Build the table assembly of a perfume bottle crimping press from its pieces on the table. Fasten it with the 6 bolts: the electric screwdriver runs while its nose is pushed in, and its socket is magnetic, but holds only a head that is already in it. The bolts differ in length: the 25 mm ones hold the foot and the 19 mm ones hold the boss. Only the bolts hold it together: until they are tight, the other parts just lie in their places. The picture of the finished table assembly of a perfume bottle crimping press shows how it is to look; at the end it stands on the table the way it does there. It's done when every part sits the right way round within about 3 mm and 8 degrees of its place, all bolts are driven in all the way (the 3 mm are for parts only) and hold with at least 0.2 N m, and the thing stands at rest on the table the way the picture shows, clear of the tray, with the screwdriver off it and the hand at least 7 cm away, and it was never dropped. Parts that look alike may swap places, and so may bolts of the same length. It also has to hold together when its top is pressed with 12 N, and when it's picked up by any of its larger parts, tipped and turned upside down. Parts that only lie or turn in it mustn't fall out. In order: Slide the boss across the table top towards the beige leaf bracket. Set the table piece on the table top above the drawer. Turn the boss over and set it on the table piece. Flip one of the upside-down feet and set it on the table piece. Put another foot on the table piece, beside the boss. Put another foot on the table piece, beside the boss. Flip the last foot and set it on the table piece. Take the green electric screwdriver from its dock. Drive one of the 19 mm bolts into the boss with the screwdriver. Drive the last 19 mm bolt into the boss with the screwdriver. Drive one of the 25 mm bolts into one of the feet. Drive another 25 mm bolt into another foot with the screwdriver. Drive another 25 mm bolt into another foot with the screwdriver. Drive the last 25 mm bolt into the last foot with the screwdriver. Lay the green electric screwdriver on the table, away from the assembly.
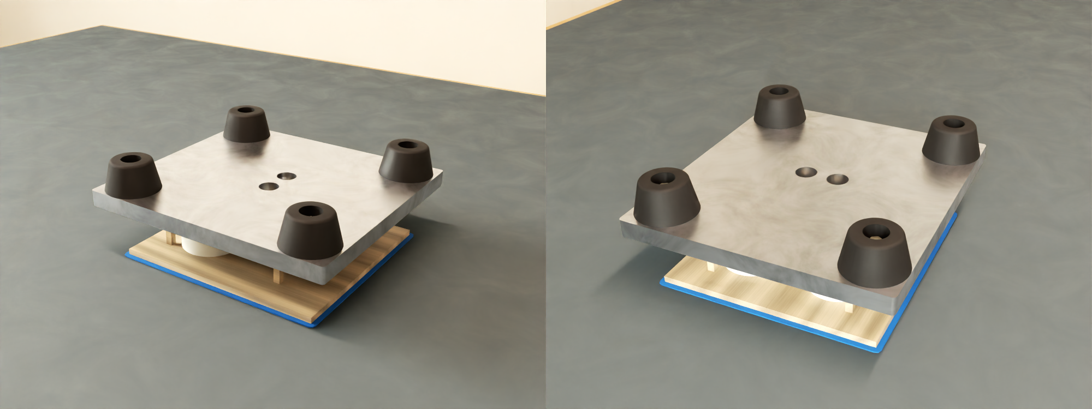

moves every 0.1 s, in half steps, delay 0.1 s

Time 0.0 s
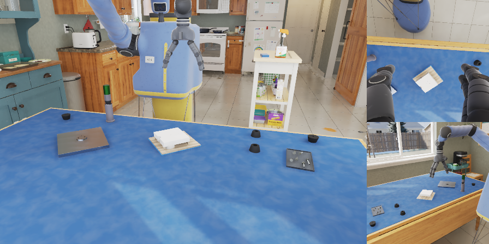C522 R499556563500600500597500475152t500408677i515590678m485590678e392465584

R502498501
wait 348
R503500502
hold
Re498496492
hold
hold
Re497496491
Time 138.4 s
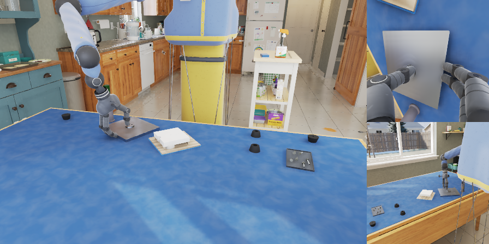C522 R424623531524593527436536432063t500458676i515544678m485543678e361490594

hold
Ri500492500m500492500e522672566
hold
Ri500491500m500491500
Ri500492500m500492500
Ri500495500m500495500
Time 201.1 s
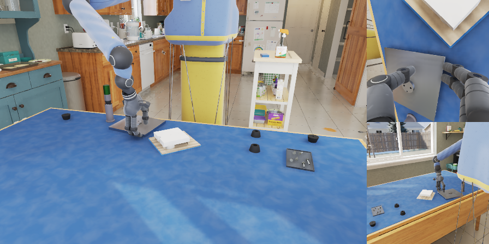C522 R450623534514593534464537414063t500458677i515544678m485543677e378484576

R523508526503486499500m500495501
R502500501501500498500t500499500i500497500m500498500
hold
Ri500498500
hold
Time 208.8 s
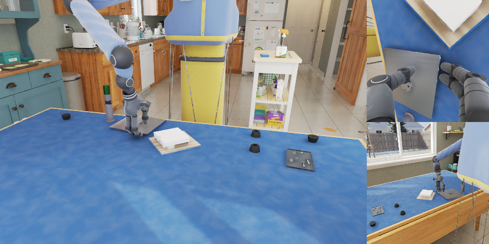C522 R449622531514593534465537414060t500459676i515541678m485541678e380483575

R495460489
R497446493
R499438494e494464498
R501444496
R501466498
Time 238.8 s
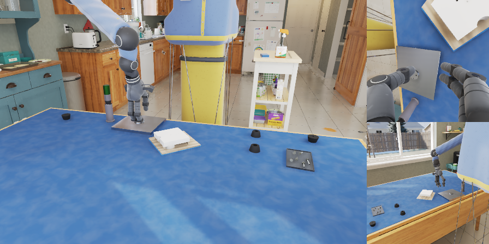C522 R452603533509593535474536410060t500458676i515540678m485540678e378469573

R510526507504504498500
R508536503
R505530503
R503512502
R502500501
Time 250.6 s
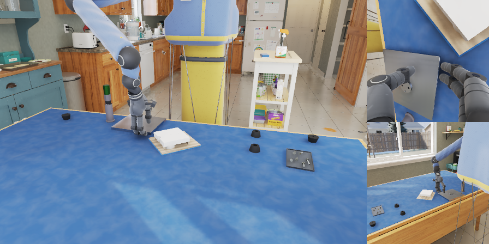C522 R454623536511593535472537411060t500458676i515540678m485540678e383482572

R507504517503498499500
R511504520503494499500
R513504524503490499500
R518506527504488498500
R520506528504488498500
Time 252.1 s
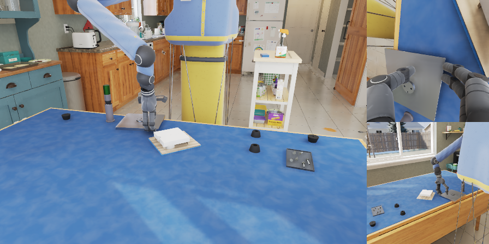C522 R461623549500594535495535407064t500458676i515544678m485543678e386481569

R501504503503500499500t500499500i500497500m500498500
hold
hold
R500498500500500500500t500499500
hold
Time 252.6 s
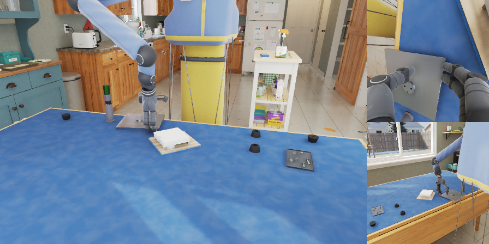C522 R461623549501593536495536407064t500457676i515543678m485543678e386481569

Rm500498499
Ri500497499
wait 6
Rm500499500
hold
hold
hold
Ri500498500
hold
hold
hold
hold
Rm500499501
hold
hold
hold
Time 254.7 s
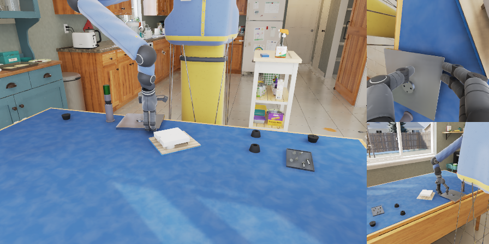C522 R461623549501594535495535407064t500456676i515542678m485542678e386481569

hold
hold
Rm500499499
hold
hold
hold
hold
hold
hold
hold
Ri500497500
hold
hold
hold
hold
hold
hold
Rm500498500
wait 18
Rm500499500
R502498501i500498500
R500496490t500504500i500496500m500496500
R499494480t500510499i500492499m500492499
R500486478t500516497i500489498m500488498
R501478484t500498500i500502500m500501500
R501462488t500493501i500505501m500505501
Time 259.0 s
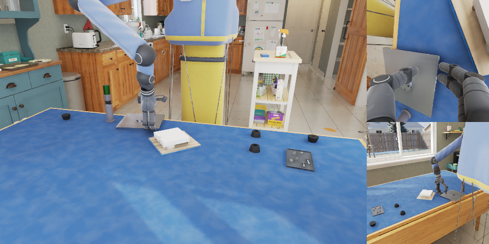C522 R460621545501593536495536407044t500468675i515534677m485533677e387480568

R500446493
R502436494e492460497
R504440498
R503462499
hold
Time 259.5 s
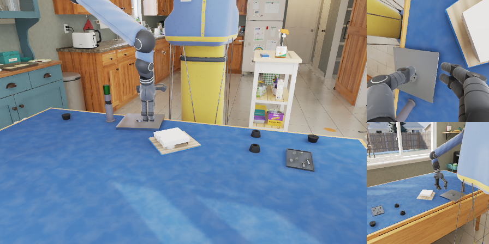C522 R460608543501594535495535406059t500458676i515540678m485540678e385471569

hold
hold
hold
hold
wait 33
R504486501
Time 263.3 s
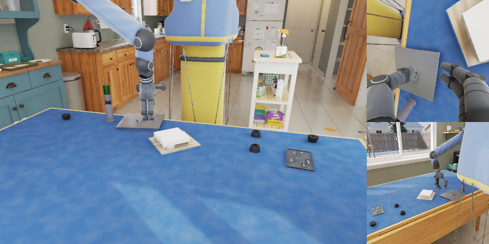C522 R460608543501593536495536407059t500458676i515540678m485540678e385471568

R504464501
R505466503
R506496509503502499500
R505526511506504499500
R504538505e512526496
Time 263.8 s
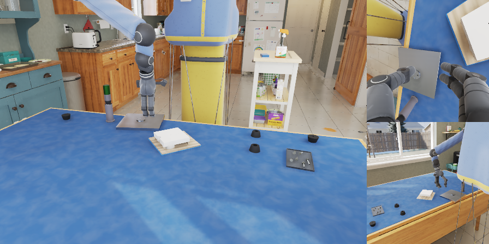C522 R461605544501593537495537407059t500458676i515540678m485540678e384471569

R503530502
R503514502
hold
hold
hold
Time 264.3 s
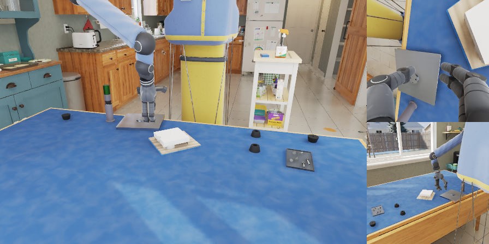C522 R461610545502593538494538408059t500458676i515540678m485540678e386473568

hold
hold
hold
R502498501
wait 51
R502506501
R501524503
R501540506
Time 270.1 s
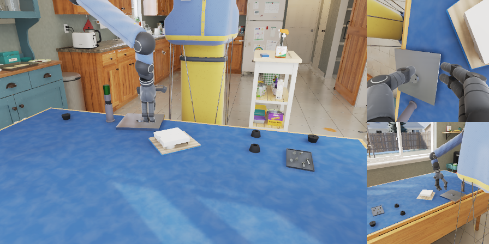C522 R461611544502593538494538408059t500458676i515540678m485540678e386475568

R501546506
R503542507500500500500
R501534506e509522497
R503522507
R503508502
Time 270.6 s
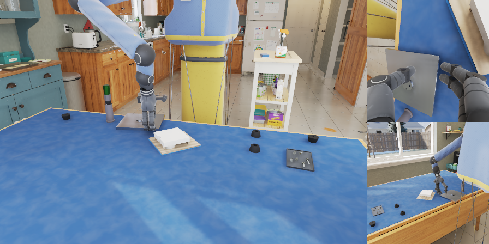C522 R460623546502592538494538408059t500458676i515540678m485540678e388482568

hold
hold
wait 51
R502500504
R502502508
R502504511
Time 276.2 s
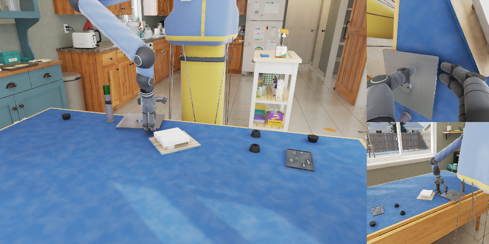C522 R461623546502593537494537407060t500458676i515540678m485540678e388482568

R504504512
R504504515
R505504518503498499500
R505504521503494499500
R509504523503490499500
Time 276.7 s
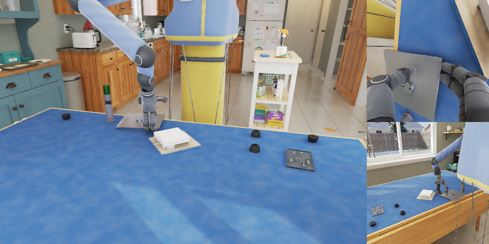C522 R461623548501593536495536407061t500458676i515542678m485542678e387482569

R510506528504490501500
R511506530504488501500i500497500
R508504530503488499500
R510506531503488499500m500498500
R509506533504486501500
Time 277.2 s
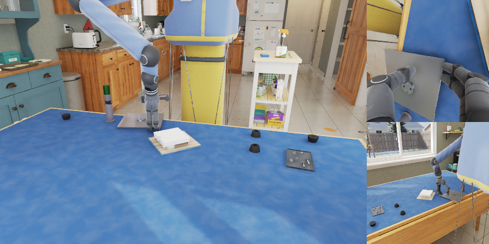C522 R463623553498593536505536407063t500458676i515544677m485543678e388482568

R509506533504486501500i500495501m500496501
R508506535504486501500i500493501
R507508536504486501500i500492501m500495501
R506508533504486501500i500492501m500494501
R506506533504486501500m500496500
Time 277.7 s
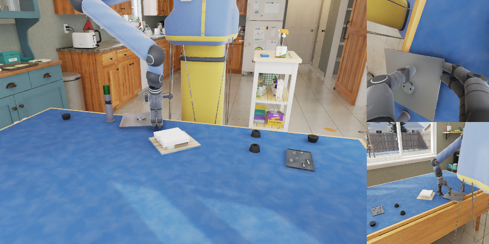C522 R464624559493593536516536408061t500458676i515542678m485541678e390482567

R506504533504488501500
R499502502502500501500i500497500m500499500
R500498500i500498500
Ri500500499
Rm500501500
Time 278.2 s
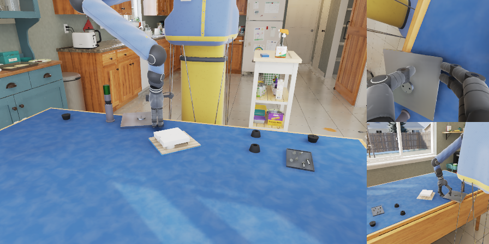C522 R464623559493593535516536408059t500458676i515539678m485540678e390482567

hold
Ri500501500
hold
Rm500501500
hold
hold
hold
hold
Rm500501500
hold
hold
hold
hold
hold
Rm500502500
hold
hold
hold
Rm500501500
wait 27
Rm500500501
hold
hold
hold
hold
Rm500501500
hold
hold
hold
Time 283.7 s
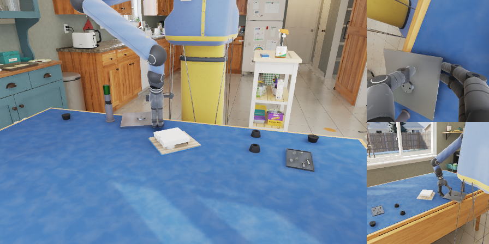C522 R464623559492593536516536408060t500458676i515540678m485541678e390482567

hold
Rm500501499
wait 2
R504498498
R505496489m500499500
R506490480i500501500
R506484480
R506474485
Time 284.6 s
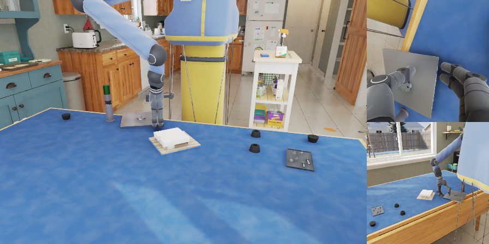C522 R465622556492593536516537408060t500458676i515541678m485541678e392481566

R505460489
R505446493
R505440496e498446492
R507446497e510430485
R504468498
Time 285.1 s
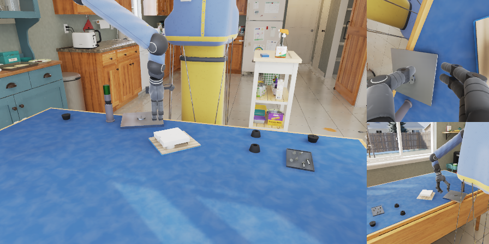C522 R466609554492593535516536408060t500458676i515541678m485540678e392469564

R504488498
hold
hold
hold
hold
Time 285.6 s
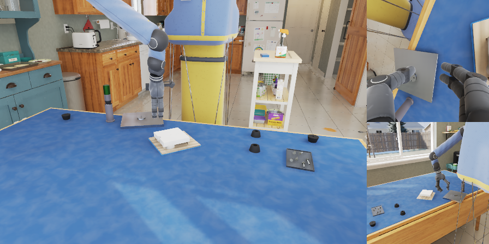C522 R466608554492593536516536408060t500458676i515541678m485540678e392468563

hold
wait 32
R501486503
R499464502e492474502
R498466503
R492492512503502499500
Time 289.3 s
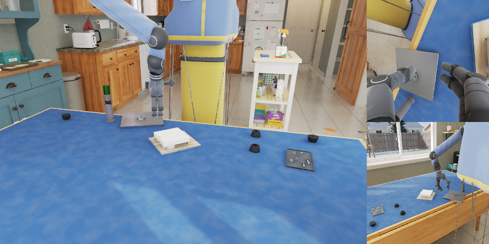C522 R465604553492593535516536408060t500458676i515541678m485540678e391464564

R489518512
R490536510503502499500
R495532507501502498500
hold
hold
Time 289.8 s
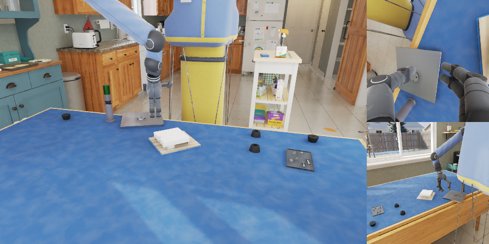C522 R463610556494593537515538409060t500458676i515541678m485540678e389469565

hold
hold
R502498501
hold
hold
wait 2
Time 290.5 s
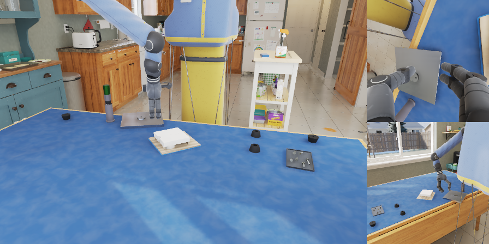C522 R463610556494593537515538409060t500458676i515541678m485540678e389469565

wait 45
R502502501
R501518503
R501532506
R500542507
R499542504
R499536504
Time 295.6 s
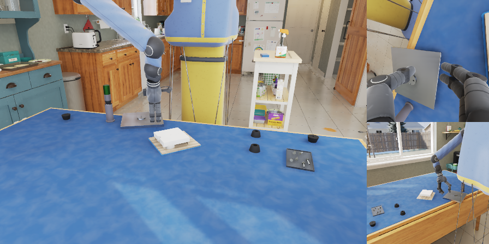C522 R463618557494593537515538409060t500458676i515541678m485540678e390475565

R499528504e506518499
R499514504
hold
hold
hold
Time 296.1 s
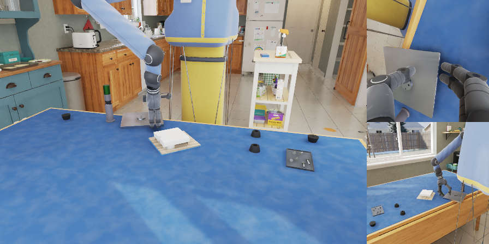C522 R462623557494593537515538409060t500458676i515541678m485540678e390477565

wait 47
R502500504
R501502506
R502504508
R502504508
R500504510
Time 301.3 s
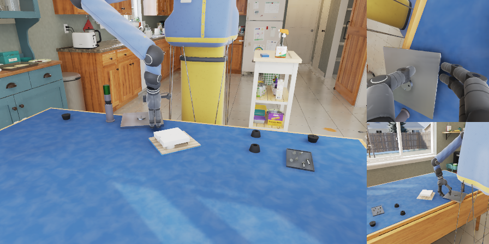C522 R462623558494593537515537409060t500458676i515541678m485540678e390478566

R501504513502498501500m500500501
R500504517502496501500
R502504521502494501500i500499501
R503506527502492501500m500500501
R504506529503490499500
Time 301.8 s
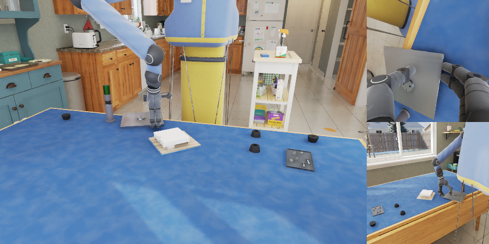C522 R462624560493593535518536408062t500458676i515542678m485542678e390478566

R502504528504490501500m500499500
R502504528504488501500
R504504529504488501500m500498500
R502506528504488501500
R501504530504488501500i500497500
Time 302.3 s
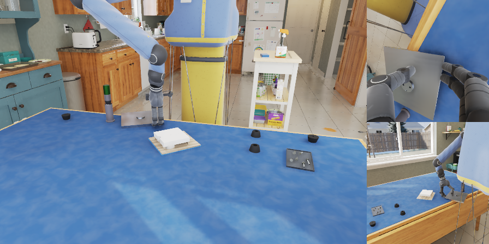C522 R463624566489593535526536411061t500458676i515542678m485542678e391478565

R502506533504488501500i500497501
R502506533503488499500
R500506532503486502500i500495501
R500506532505486503500i500494500
R500506532506488502500m500497500
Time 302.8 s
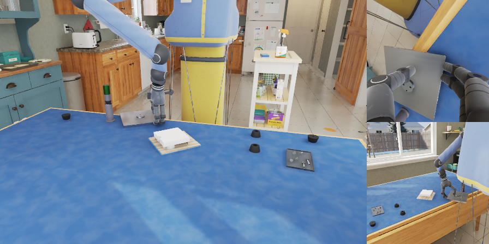C522 R463623571486594532536535414063t500458676i515544678m485543678e392478565

R497506532506488502500m500496500
R502498501500500500500t500498500i500495500m500498500
hold
hold
Ri500498500m500501500
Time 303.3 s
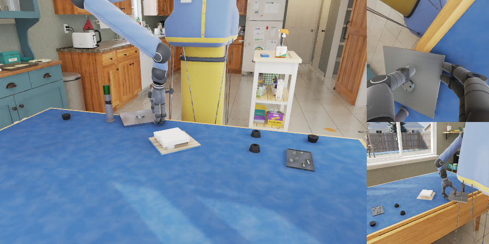C522 R463623572486594531537534414063t500457676i515542678m485542678e391478565

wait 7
Ri500498499
hold
hold
R502498501
Ri500497500
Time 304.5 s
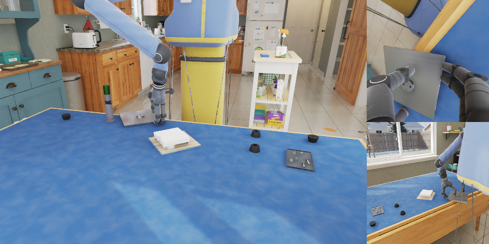C522 R463623572486594531537535414064t500456676i515542679m485543678e391478565

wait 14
Ri500497501
hold
hold
hold
hold
Ri500498499
hold
hold
hold
hold
hold
hold
hold
Ri500497499
hold
hold
hold
hold
Ri500497500
hold
hold
hold
hold
hold
hold
hold
Ri500497500
hold
hold
hold
hold
hold
hold
Rt500502500i500498500m500498500
R505496493t500503500i500497500
R510494482t500508499i500493499m500494499
R511488481t500501500i500499500m500499500
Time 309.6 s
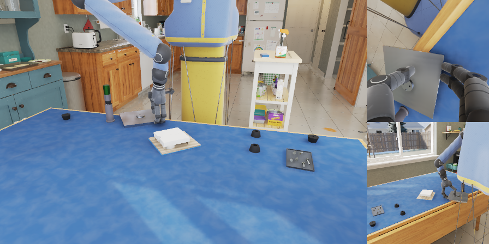C522 R464623570486594532537535414058t500459676i515540678m485540678e392478564

R510480482t500499500
R506466487
R506450495
R504440498t500499500e494458498
R502440497
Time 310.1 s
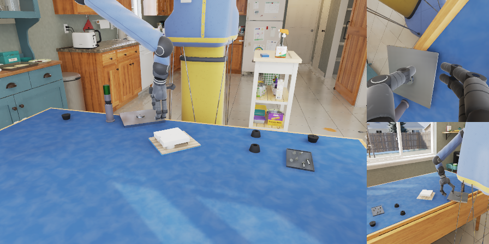C522 R465613567486594531537534414059t500459676i515540678m485540678e392470564

R504458498
hold
hold
hold
R502498501
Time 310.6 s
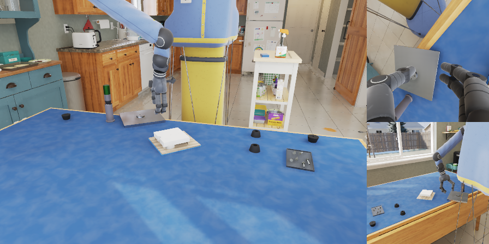C522 R465608566485594531537535414059t500458676i515540678m485540678e391467564

hold
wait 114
R502494501
R503474499
R504450498500496500500t500496500i500504500m500504500
R512454482499482494500t500489500i500511500m500511500
